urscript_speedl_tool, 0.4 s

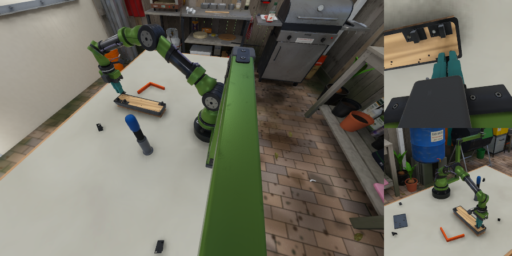R -425 453 638, 0 100 2, -94 0 33, 7. Camera 540, 0 78 62, 100 0 0

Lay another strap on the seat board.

speedl(in_tool([-0.001, 0.001, 0.005, 0.00, 0.00, 0.00]), a=5)
rq_move(254)
